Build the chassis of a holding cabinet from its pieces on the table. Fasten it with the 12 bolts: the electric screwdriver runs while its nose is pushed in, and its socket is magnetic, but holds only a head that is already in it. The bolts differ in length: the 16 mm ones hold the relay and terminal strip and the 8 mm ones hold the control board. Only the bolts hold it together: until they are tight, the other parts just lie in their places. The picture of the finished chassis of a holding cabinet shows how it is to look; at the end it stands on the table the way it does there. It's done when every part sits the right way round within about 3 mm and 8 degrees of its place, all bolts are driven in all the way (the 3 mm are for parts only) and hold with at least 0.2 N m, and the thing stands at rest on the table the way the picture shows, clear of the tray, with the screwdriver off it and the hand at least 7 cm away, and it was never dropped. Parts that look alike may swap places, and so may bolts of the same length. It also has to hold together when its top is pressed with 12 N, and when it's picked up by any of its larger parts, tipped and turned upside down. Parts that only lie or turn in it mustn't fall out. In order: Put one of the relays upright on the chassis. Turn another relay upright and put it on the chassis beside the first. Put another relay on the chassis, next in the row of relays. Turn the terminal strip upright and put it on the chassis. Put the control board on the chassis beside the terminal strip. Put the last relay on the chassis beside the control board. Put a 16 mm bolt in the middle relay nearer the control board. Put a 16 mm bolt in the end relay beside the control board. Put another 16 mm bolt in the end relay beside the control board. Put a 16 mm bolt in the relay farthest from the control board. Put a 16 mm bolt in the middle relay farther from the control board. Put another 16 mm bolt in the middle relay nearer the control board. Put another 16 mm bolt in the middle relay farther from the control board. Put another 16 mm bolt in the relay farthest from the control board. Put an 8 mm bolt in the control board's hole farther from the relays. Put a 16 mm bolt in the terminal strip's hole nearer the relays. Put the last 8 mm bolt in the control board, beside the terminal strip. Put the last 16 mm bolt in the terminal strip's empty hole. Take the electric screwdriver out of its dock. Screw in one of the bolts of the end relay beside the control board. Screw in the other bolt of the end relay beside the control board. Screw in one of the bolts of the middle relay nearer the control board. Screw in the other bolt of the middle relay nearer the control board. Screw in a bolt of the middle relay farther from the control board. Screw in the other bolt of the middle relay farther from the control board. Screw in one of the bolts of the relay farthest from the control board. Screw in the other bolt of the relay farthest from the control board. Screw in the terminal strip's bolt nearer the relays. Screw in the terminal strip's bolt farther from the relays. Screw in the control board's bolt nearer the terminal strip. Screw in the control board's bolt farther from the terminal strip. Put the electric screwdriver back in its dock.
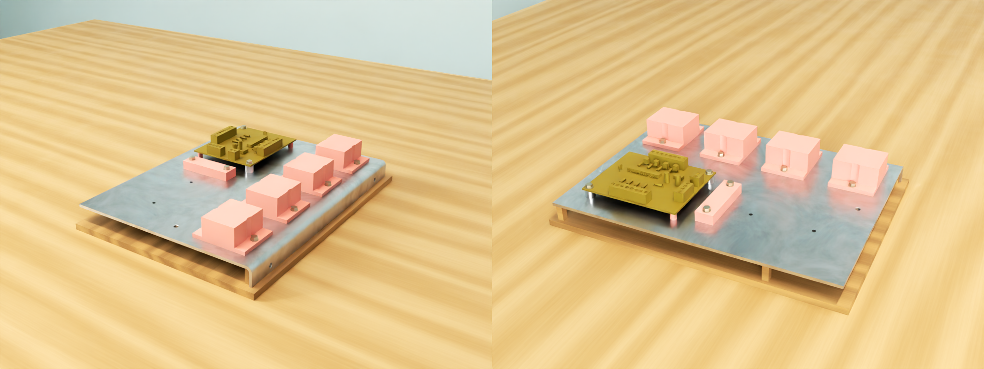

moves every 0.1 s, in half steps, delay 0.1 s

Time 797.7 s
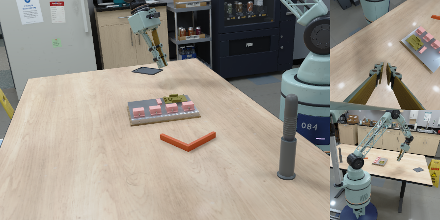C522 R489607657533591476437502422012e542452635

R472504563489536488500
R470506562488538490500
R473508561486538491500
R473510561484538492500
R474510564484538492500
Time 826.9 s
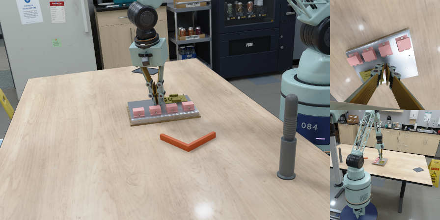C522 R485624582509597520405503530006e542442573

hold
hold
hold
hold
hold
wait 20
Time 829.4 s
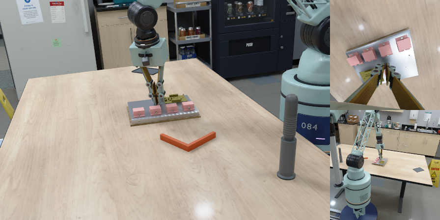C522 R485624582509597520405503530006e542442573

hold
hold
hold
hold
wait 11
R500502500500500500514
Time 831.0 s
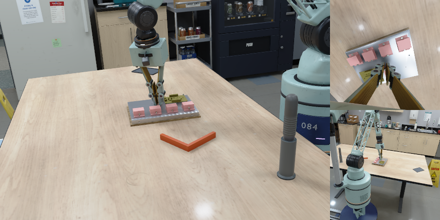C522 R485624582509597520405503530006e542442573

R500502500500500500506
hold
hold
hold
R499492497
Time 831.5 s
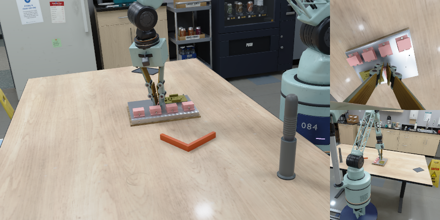C522 R485624582509597520405503530012e542443573

R498482496
R494462501499500502500
R492448509496502502500
R491448540488504504500
R488464575480504506500
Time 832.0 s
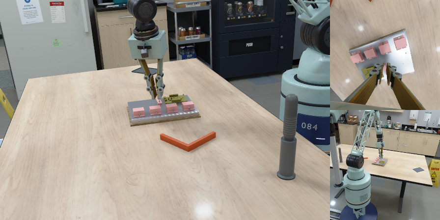C522 R484616583508598518405502530012e547439574

R486478600474506507500
R487482603473506509500
R487484603475506510500
R489484604477506509500
R488486606477508509500
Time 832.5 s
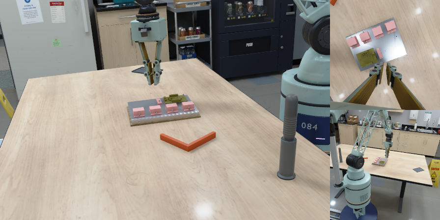C522 R481610608501600497406503534012e554434596

R489488607476508511500
R491490608476508511500
R489492607475506513500
R489496607475506513500
R490498610475508513500
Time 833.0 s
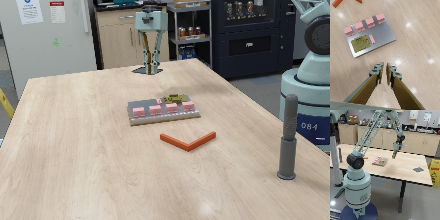C522 R478607638491596473408502540012e557438626

R489502607476508511500
R489504607477508514500
R488508608477508514500
R488508608477508514500
R485510606477508514503
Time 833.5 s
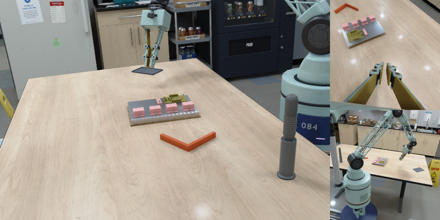C522 R475608666479587455411502545012e557449653

R486512605477508514500
R486516605476508516496
R488516606476508516500
R488520606476508516500
R486522605476510516500
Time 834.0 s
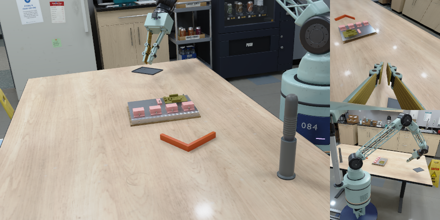C522 R472610691469574441413502549011e557464675

R486526605475510517500
R487526603475510517500
R487530603477510518500
R487532603477510518500
R486534600477510518500
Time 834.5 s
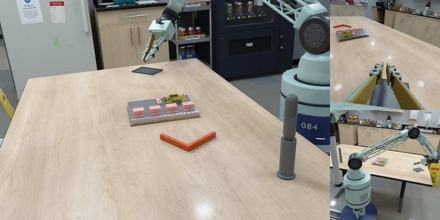C522 R468616718456556430416502554011e559491700

R486534597477510518500
R487534589478510517500
R488538575480510516500
R491538551487510513500
R494536525
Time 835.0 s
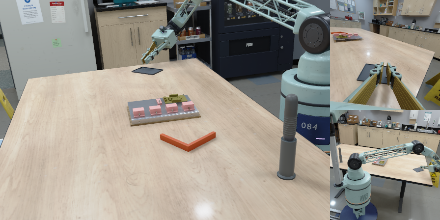C522 R466625742447537424418501558011e562530720

R495524504
R495514497497504501500
hold
hold
hold
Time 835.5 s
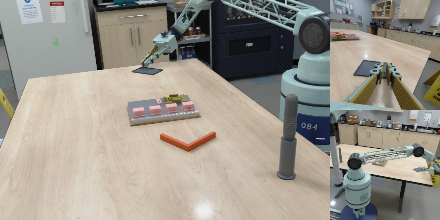C522 R465628743444535425420501560011e563533721

hold
hold
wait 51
R500504500
R500508500502500501500
R500512500
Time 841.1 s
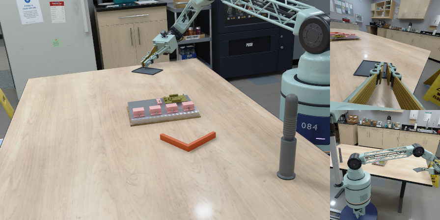C522 R465629742444535425420501560011e563533721

R500510500
R500510500
R500506500
R500504500
R502502501500500500489
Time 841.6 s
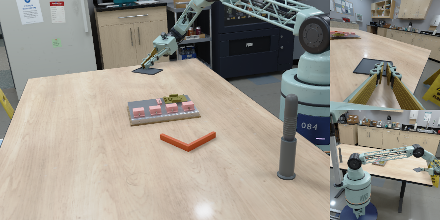C522 R465631742444535425420500560011e562534722

hold
R500500500
hold
hold
hold
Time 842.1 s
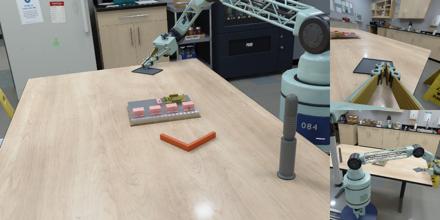C522 R465631742444535425420500560005e562535722

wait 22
R500500500500500500514
R500500500500500500505
hold
hold
hold
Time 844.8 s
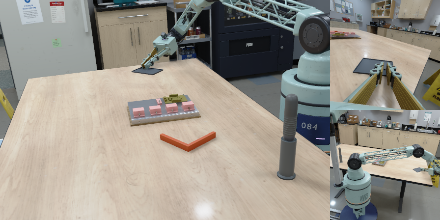C522 R465631743444535425420500560011e562535722

R498500499
hold
hold
R500500500500500500489
hold
hold
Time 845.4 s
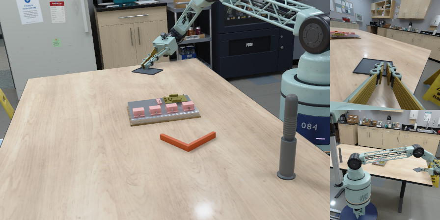C522 R465631742444535425420500560006e562535722

hold
hold
hold
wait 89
R500498500
R500490500
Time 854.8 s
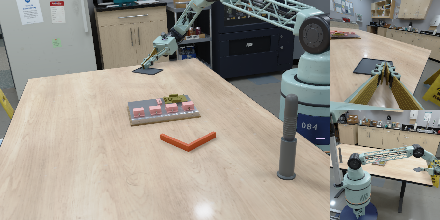C522 R465631742444535425420500560005e562535722

R501480498
R505468482504498498500
R507462459509496494500
R512462429515492488500
R517466409520488484500
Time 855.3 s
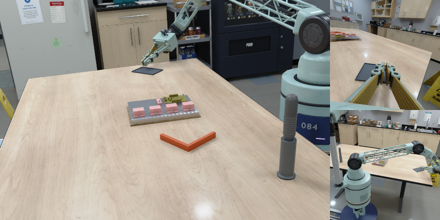C522 R466624735445539426419499559005e562519717

R518468397522484481500
R519468396524482480500
R518470397524482480500
R519470396523484482500
R516472396523484482500
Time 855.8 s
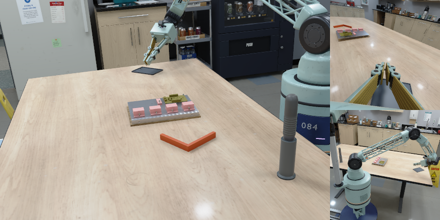C522 R471617709458559431414500551005e559487697

R517474395522484483500
R517476395522484483500
R520480394524486484500
R518480393524486484500
R516484392524486484500
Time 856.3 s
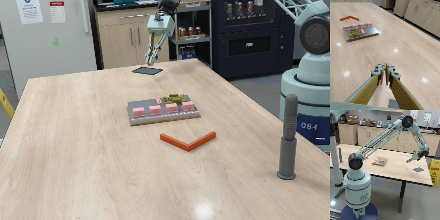C522 R476611682472576441409500542005e557463673

R515486394524486484500
R516488392523486486500
R518490393524486489500
R518494393524486489500
R516494392524488489500
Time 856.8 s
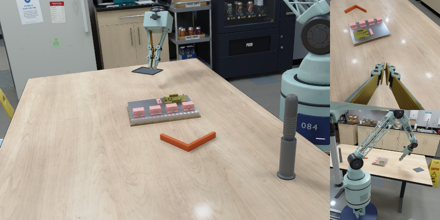C522 R480609657485587454406501534005e557449652

R516494392522488488500
R516498392523488491500
R517502395523488491500
R517506395523488491500
R517506395521488492500
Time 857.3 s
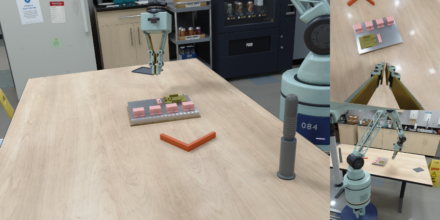C522 R484608630495596472403502525005e558437625

R518510393521488492500
R521510392521490492500
R520514394523490493500
R519514396522490495500
R519514399521490497500
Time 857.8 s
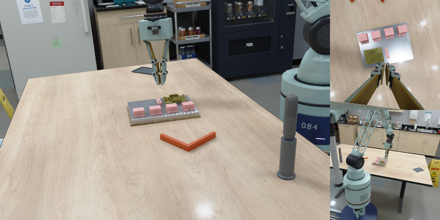C522 R489611603503600493401504516005e557432600

R520514401519490496500
R516526418515492495500
R511540441509494496500
R506542468504496498500
R503532488
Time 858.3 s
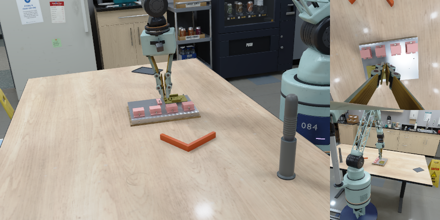C522 R493618582506599509401505510005e553434579

R500518500
hold
hold
hold
hold
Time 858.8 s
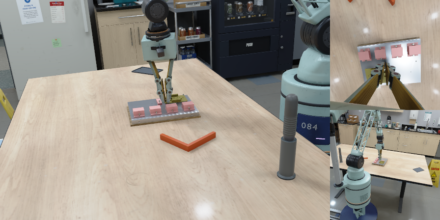C522 R493622581505599508401505509005e550436579

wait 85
R498504499
R497506501
R499506502
R500504500
hold
R500502500
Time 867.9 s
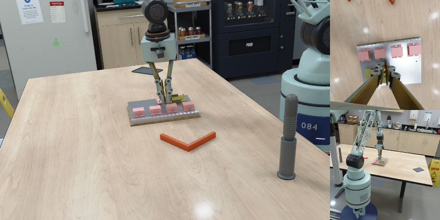C522 R492623581506599508401505509005e549437578

R500502500
hold
hold
hold
R500502500
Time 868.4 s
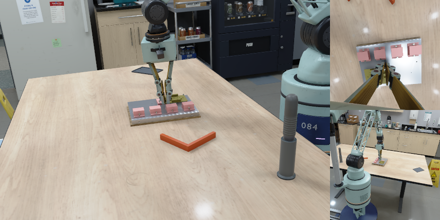C522 R492623581506599508401505509005e549437578

hold
R503504499
R503504499
hold
hold
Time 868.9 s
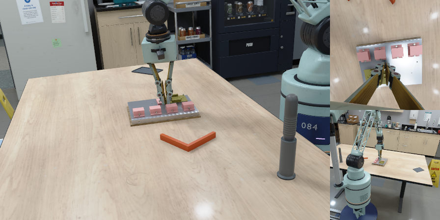C522 R493624581505600508401505509005e548437578

hold
hold
hold
hold
hold
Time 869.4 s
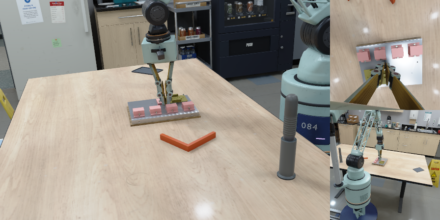C522 R493624581506599508401505509005e548437578

hold
hold
hold
hold
hold
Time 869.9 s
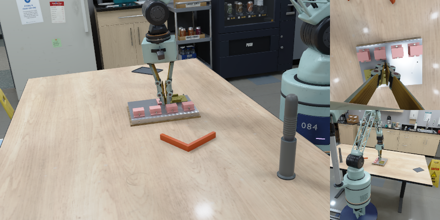C522 R493624581505599508401505509005e548437578

hold
hold
hold
hold
hold
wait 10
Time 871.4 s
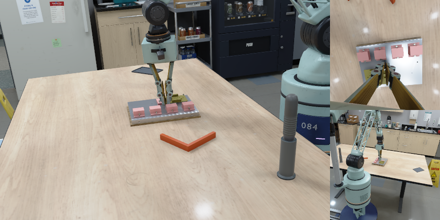C522 R493624581505599508401505509005e548437578

hold
hold
hold
hold
hold
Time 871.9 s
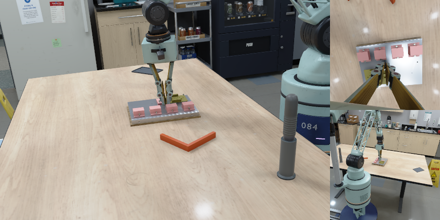C522 R493624581505599508401505509005e548437578

hold
hold
hold
hold
hold
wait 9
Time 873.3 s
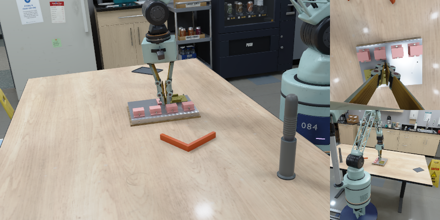C522 R493624581505599508401505509005e548437578

hold
hold
hold
hold
hold
hold
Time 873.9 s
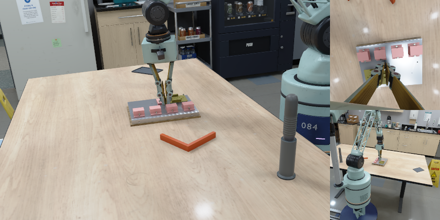C522 R493624581505599508401505509005e548437578

hold
hold
hold
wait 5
R499500502
hold
